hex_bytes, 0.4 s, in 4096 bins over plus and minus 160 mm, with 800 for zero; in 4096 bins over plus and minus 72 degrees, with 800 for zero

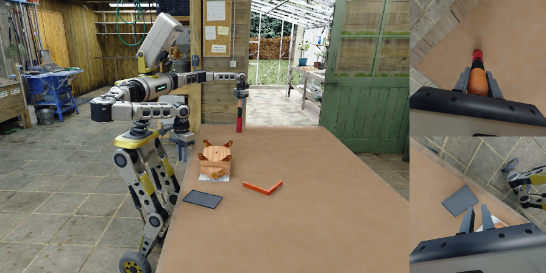R -94 475 1098, 0 100 1, -69 0 72, 17. L 254 453 1990, 0 100 0, 59 0 -81, 34. Base. Camera 646, 0 32 95, 100 0 0

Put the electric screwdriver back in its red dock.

800800800800800800D947FC80A825800800800C8C800800800
